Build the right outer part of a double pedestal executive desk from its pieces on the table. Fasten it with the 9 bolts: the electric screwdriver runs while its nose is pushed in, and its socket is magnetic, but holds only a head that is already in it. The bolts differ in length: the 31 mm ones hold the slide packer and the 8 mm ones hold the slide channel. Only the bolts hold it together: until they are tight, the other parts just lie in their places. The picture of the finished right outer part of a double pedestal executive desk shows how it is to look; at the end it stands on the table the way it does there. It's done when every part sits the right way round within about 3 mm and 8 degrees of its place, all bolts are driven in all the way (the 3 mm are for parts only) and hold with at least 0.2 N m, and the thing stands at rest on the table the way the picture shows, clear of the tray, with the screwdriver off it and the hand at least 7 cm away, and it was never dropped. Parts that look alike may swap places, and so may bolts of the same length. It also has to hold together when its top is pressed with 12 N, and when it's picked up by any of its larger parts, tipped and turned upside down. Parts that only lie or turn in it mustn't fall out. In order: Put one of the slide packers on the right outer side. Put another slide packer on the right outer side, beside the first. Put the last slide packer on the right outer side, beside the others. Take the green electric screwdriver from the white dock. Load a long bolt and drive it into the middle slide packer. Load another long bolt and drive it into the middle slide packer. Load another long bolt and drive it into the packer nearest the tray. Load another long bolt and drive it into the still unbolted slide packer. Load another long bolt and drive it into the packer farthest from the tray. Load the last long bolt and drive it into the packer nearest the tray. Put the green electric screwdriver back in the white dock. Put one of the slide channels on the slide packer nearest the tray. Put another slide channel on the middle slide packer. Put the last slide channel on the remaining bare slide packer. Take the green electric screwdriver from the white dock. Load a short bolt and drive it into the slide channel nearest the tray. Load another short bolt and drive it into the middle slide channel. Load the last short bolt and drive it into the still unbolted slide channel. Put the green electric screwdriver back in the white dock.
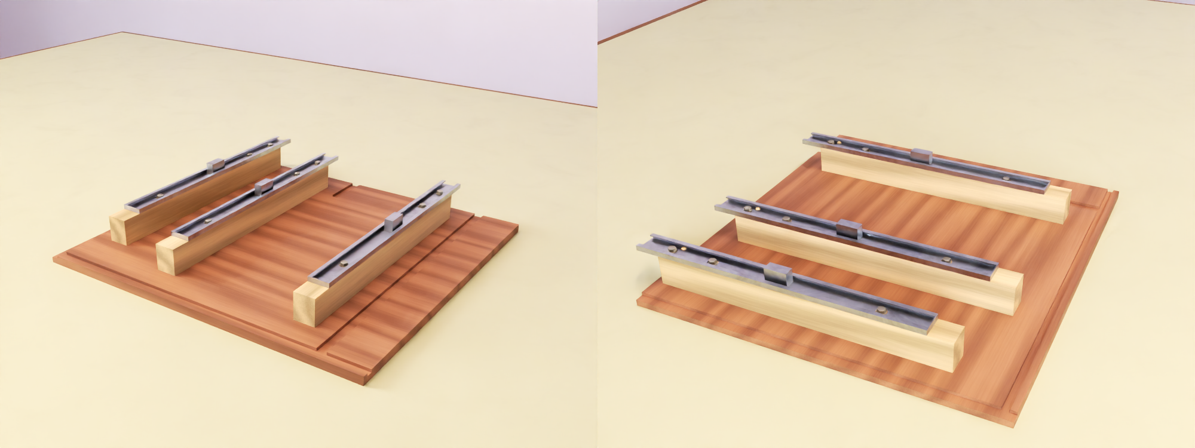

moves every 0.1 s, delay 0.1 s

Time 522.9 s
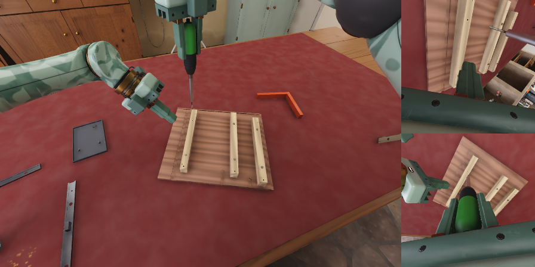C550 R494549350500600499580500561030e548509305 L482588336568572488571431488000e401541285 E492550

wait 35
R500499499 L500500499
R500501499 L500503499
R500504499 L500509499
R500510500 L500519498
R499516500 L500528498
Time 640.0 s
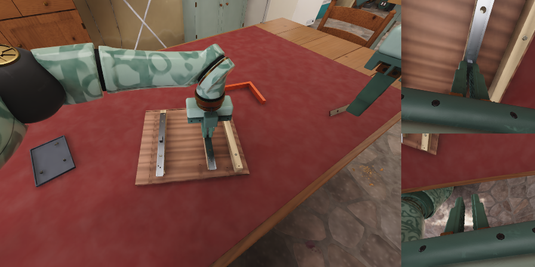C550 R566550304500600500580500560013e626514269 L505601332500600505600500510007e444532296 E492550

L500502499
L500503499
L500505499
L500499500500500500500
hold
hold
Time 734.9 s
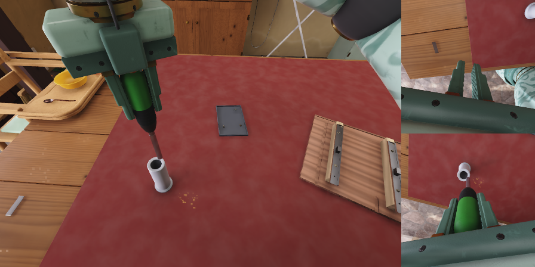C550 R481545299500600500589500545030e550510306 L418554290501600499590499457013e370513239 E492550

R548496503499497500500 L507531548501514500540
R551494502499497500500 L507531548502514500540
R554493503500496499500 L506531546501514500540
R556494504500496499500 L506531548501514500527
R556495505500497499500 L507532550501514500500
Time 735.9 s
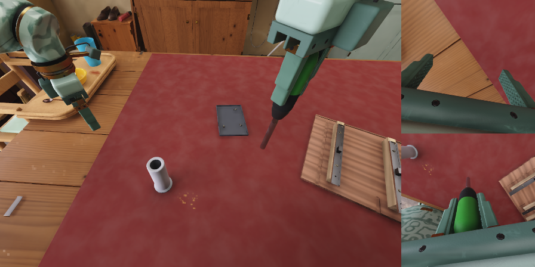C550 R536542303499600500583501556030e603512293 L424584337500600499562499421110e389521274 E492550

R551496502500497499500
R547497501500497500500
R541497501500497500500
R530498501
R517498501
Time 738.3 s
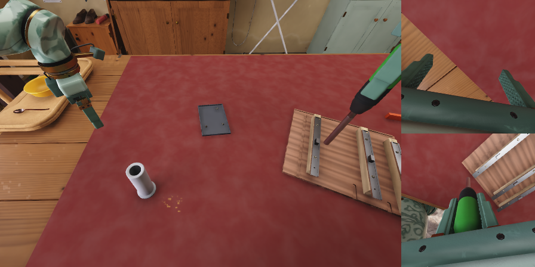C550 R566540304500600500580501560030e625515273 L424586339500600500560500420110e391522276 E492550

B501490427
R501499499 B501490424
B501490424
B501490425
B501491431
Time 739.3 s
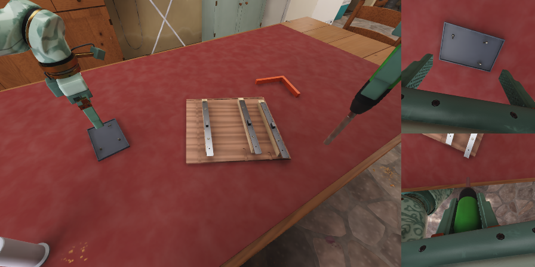C550 R566540304499600500580501560030e624515273 L424586339500600500560500420110e390522276 E492550

hold
hold
hold
hold
hold
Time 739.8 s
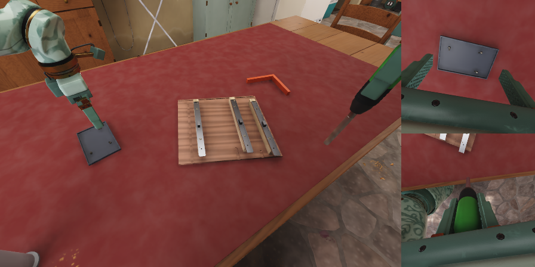C550 R566540304500600500580501560030e624515273 L424586339500600500560500420110e391522276 E492550

hold
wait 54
L499500500
L496504501
L491509503500499500460
L484518507500498500460
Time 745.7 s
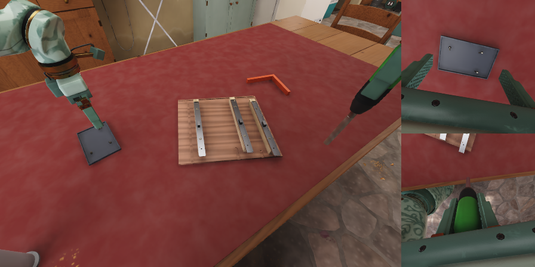C550 R566540304499600500580501560030e624515273 L424586340500600500560500420110e390523276 E492550

L479525510500497500460
L477531509500497500460
L480532507500498500460
L488527504500499500481
L496520501
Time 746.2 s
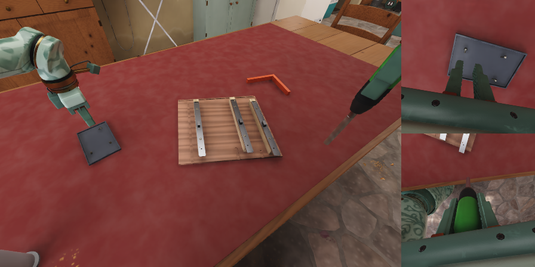C550 R566540304499600500580501560030e624515273 L413600344501600499564499423016e390531277 E492550

L499514500501499501500
L499507500
L500503499
L500500499
hold
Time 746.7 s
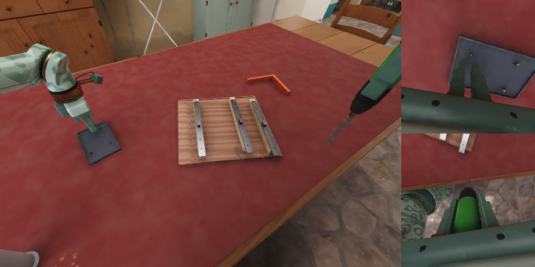C550 R566540304499600500580501560030e624515273 L412607345500600500564500424011e391535278 E492550

hold
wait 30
L500500500
L502502501
L503505501
L502507501
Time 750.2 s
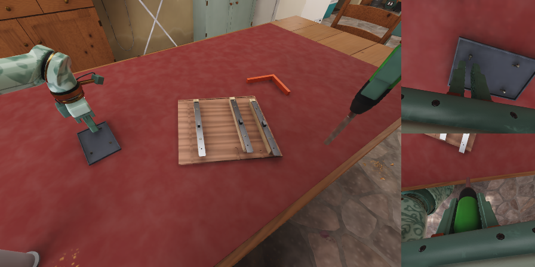C550 R566540304500600500580501560030e624515273 L413608345500600500564500423011e391535278 E492550

L502507501
L501505500
L500503500
L500501499
hold
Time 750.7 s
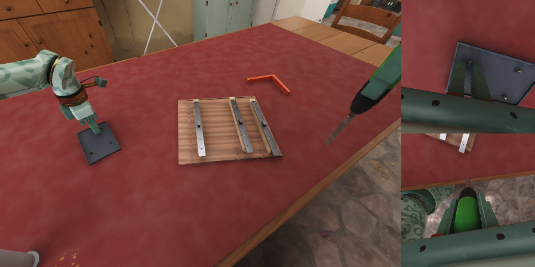C550 R566540304499600500580501560030e624515273 L413611346500600500564500424011e392537279 E492550

hold
L500501499500500500489
hold
hold
hold
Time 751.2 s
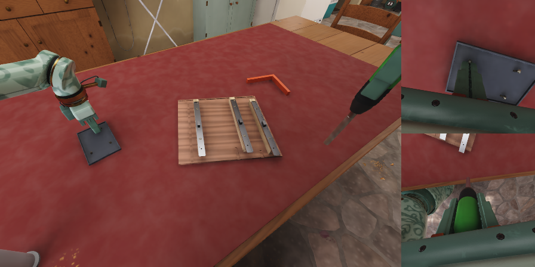C550 R566540304499600500580501560030e624515273 L413611346500600500564500424001e392537279 E492550

hold
hold
hold
hold
hold
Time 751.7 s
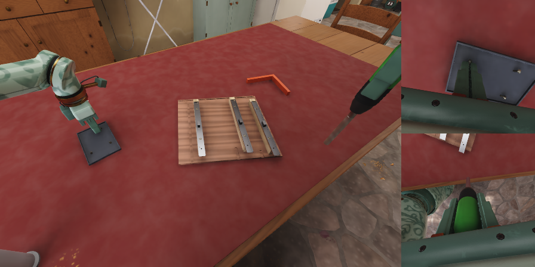C550 R566540304499600500580501560030e624515273 L413611346500600500564500424001e392537279 E492550

hold
hold
hold
hold
hold
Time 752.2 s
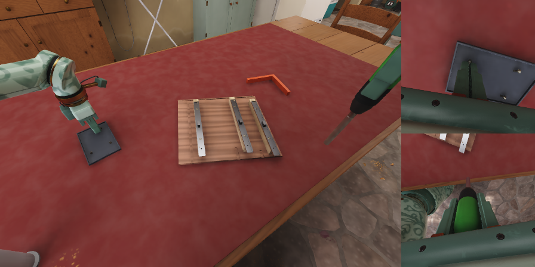C550 R566540304499600500580501560030e624515273 L413611346500600500564500424002e392537279 E492550

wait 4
R499499500
R494499500500501501500 L500499500
R487500501499503503500 L500495500
R475501504499506507500 L500485499
R463502506498508510500 L501475498500501499500
R452503507497510512500 L505469495500502498500
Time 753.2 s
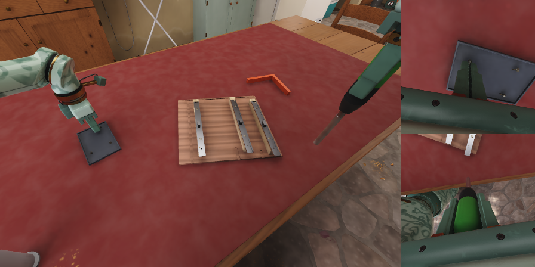C550 R560541305495600499582505556030e622516276 L414608345500600500564500424002e392535279 E492550

R445503508497513514500 L512468490500504495500
R441504509496513515500 L523473481501509491500
R440504509495513515500 L535479472503513486500
R441504509494513515500 L544485465505516483500
R441504508494513516500 L549488461506518481500
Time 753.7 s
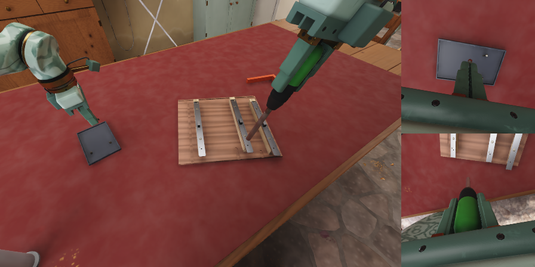C550 R532543310471596496589529536030e610522292 L423594338512599502554495416002e385529272 E492550

R442504507494512515500 L550490462507518481500
R442505507493512515500 L548490464507517481500
R443505507492511514500 L545490466508515482500
R447505506492510513500 L541490469508513484500
R456508504494507510500 L531492476506510488500
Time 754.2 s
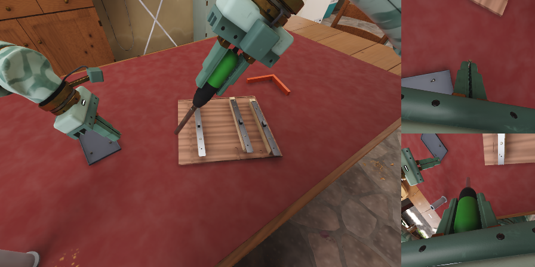C550 R501546314446584493583555512030e593533304 L448588319544589506524495403002e376535261 E492550

R466512502497505507500 L519496486504506492500
R476513500499503504500 L509498494502503496500
R484513499
R491510499500500501500
R495505499
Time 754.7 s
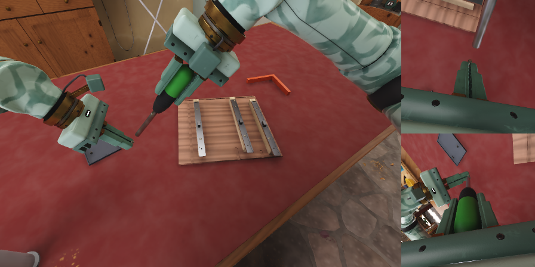C550 R484553316437577493577563501030e583542308 L457586312556583507513499401002e374538259 E492550

R498501499
hold
hold
R500499500
hold
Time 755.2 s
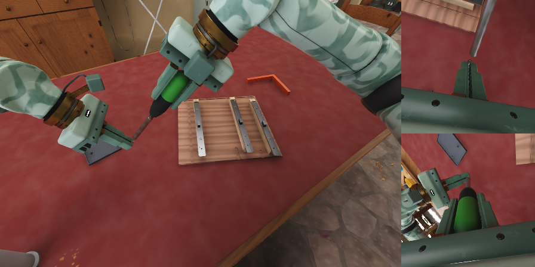C550 R482554316436577493577564501030e582543308 L457586313556583507513499401002e374538259 E492550

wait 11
L500498499
L501496500
L502494500
L503494500
L503493500
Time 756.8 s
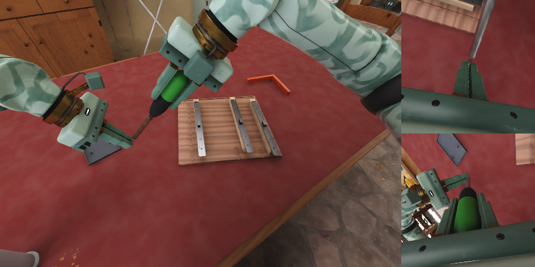C550 R482555316436577493577564501030e582543308 L458585313556583507513499401002e374538259 E492550

L503494500
L502496500
L502498499
L502498499
hold
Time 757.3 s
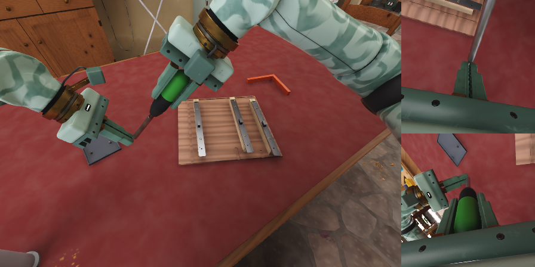C550 R483554316437577493577564501030e582543308 L459583313555583507513499401002e375537260 E492550

hold
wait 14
R500500499
R500500499502499501500
R500500499504496501500
R499500500508490501500
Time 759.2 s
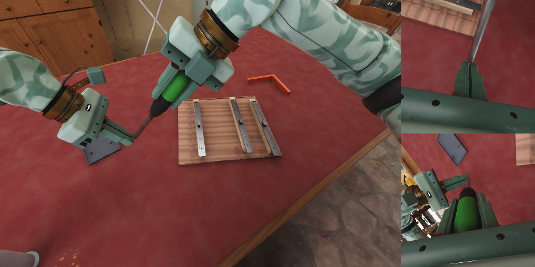C550 R483554316436577493576564504030e582543308 L459583313555583507513499401002e375537260 E492550

R499500500512485501500
R499500499515483502500
R500500499516482502500
R500500499515482502500
R500500499514483502500
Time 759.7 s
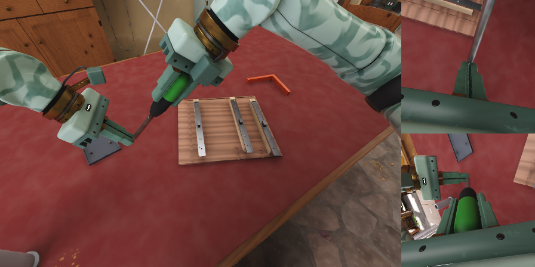C550 R483554316436576492568561540030e583542308 L459583313555583507513499401002e375537260 E492550

R500500499514483502500
R500500499514483502500
R500499499515483502500
R500499500515483502500
R500499500515482502500
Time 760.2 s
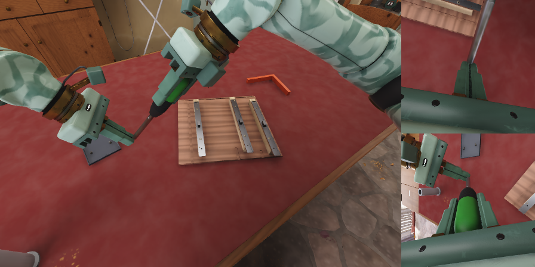C550 R482555316436576492548548574030e584541308 L459582313556583507513499401001e375537260 E492550

R500499500515483502500
R500499500512486501500
R500499500508491501500
R500499500504496501500
hold
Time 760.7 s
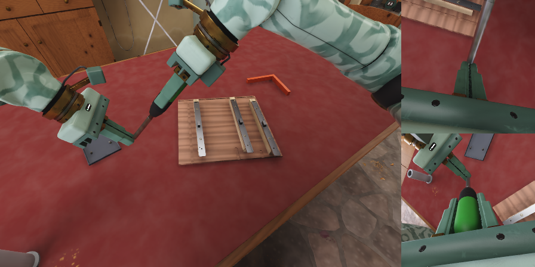C550 R482555316436576492526532591030e584539308 L459582313556583507513499401001e375537260 E492550

hold
R500499499
hold
hold
hold
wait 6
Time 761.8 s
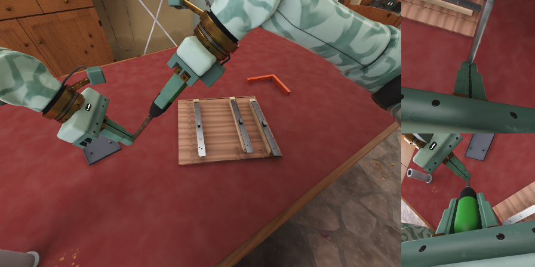C550 R482555316435576492525532591030e584540308 L459582313556583507513499401001e375537260 E492550

hold
hold
hold
hold
hold
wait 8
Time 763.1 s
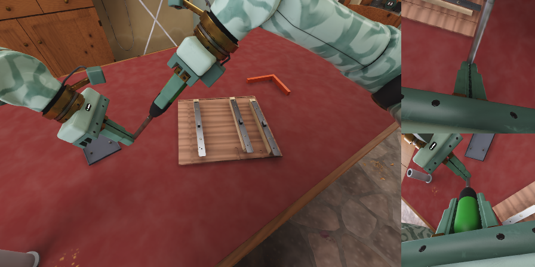C550 R482555316435576492525532591030e584540308 L459582313556583507513499401001e375537260 E492550

hold
hold
hold
hold
hold
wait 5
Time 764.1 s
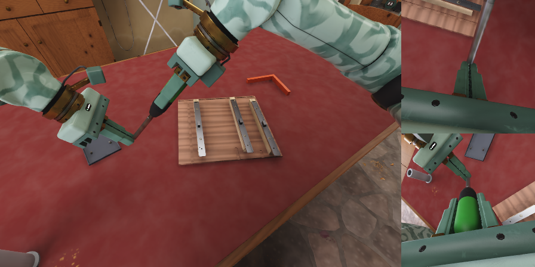C550 R482555316435576492525532591030e584540308 L459582313556583507513499401002e375537260 E492550

hold
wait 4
L500500499500500500514
hold
hold
hold
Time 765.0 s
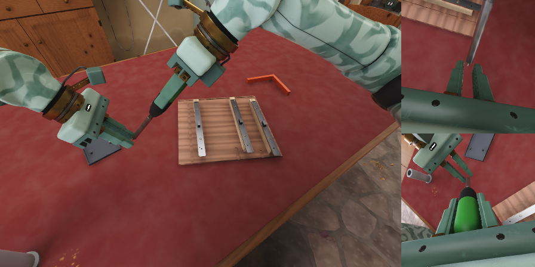C550 R482555316435576492526531591030e584540308 L459583313556583507513499401016e375537260 E492550

L500498500
R501498499 L498496500e499495499
R502497500 L496493499
R505495500 L492486499500499500500
R507492500500500499500 L491481500498498499484
R509491500499502497500 L498484503495494498500
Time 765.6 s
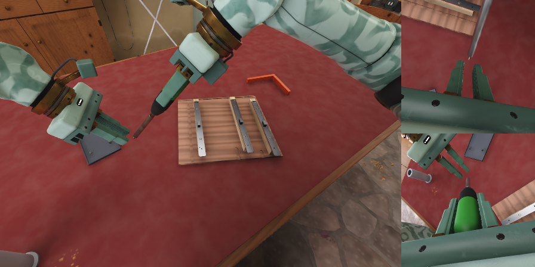C550 R483554316435576492526531591030e585539307 L457579313556583507514499401016e374535258 E492550

R511492502498504493500 L507491508491489497500
R514496504497508488500 L518499515487483496500
R516500504496511483500 L526505520484479496500
R517503504495514479500 L533509523482477495500
R518504505496517477500 L535511523481476494500
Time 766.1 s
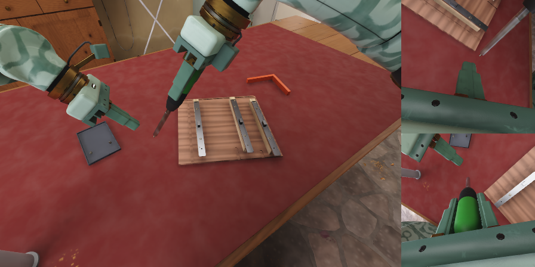C550 R490552318449586494541530586030e584530307 L463576319559581505536479409000e379534265 E492550

R517504505497517476500 L535511523481475495500
R516503504498516478500 L534511523481477495500
R515503504500515480500 L534511523481477495500
R513503504501513483500 L534511522481477495500
R510501502501510488500 L535510521480478496500e532506521
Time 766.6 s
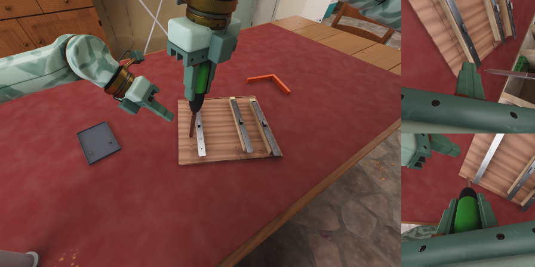C550 R499554321490599499574508566030e575515307 L483583333565576503567445450000e393539280 E492550

R506500501501506493500 L534509521481479496500
L532508520482480496500
L528508517484482496500
L519505512489488498500
R500499499500500500500 L511502507494493499500
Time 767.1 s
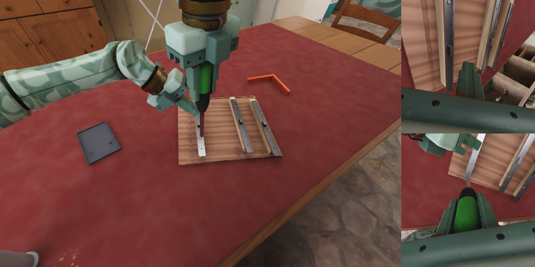C550 R501555321499600501579500561030e572511306 L499588343569572501572431496000e410544289 E492550

L504501503
hold
L500499500500499500500
L500499499
hold
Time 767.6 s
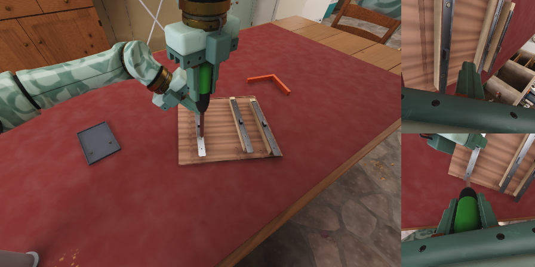C550 R501555321499600501580501561030e572511306 L501588344569572502572431502000e414544291 E492550

R500498499
hold
hold
hold
hold
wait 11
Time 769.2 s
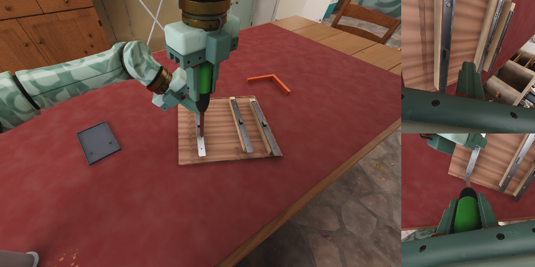C550 R501555321499600501580501561030e572511306 L501588344569572502572431502000e413544291 E492550

hold
hold
hold
hold
hold
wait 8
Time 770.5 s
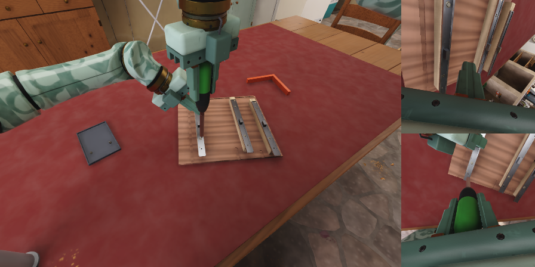C550 R501555321499600501580501561030e572511306 L501588344569572502572431502000e413544291 E492550

hold
hold
hold
hold
hold
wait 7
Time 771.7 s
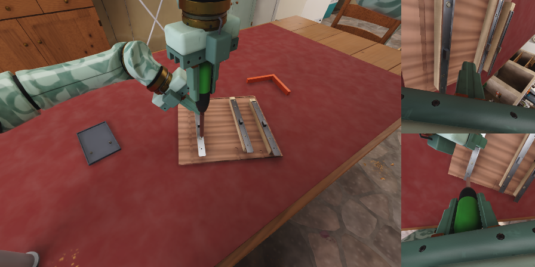C550 R501555321499600501580501561030e572511306 L501588344569572502572431502000e413544291 E492550

hold
hold
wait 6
R500501499 L501502499
R500505499 L501507499
R500510500 L501514499
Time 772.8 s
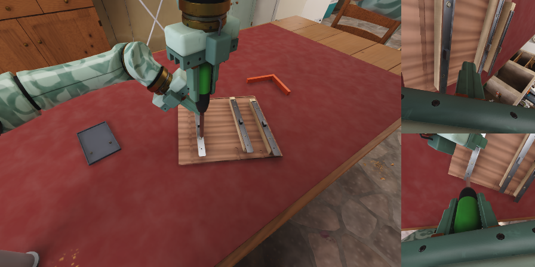C550 R501556321499600501579501561030e572511306 L501589344569572502572431502000e413545291 E492550

R500514500 L501519499
R500516499 L500518499
R500516499 L500515500
R500513499 L500509500
R500508499 L500504500
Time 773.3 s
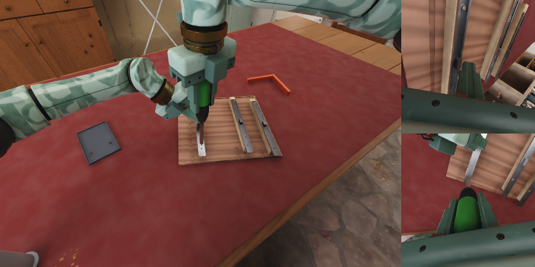C550 R501564322499600501580500561030e573516307 L501598344569572502572431502000e414549290 E492550

R500503499
L500499499
hold
hold
hold
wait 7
